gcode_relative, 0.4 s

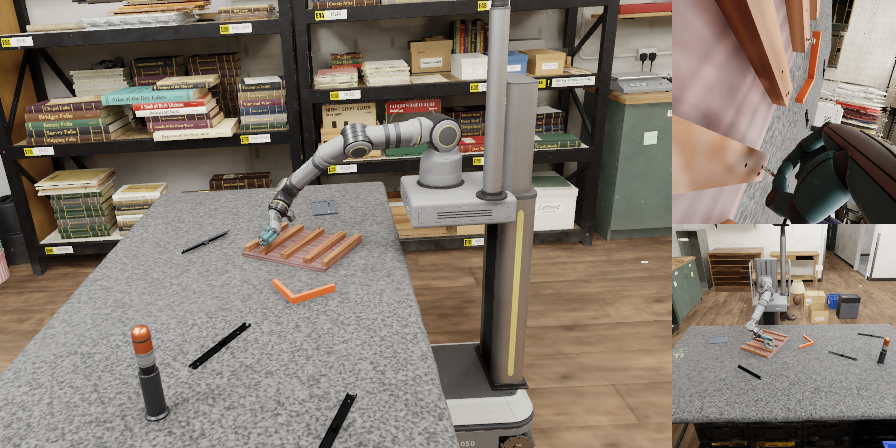R 642 62 45, 72 25 -64, -33 94 0, 0, tips 15 33 90, 16 43 91, 5 37 58. Base. Camera 375 1721 743, 1 -93 -36, -100 1 -6

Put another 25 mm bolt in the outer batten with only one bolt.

G91 G1 X-0.9 Y-0.4 Z-1.9
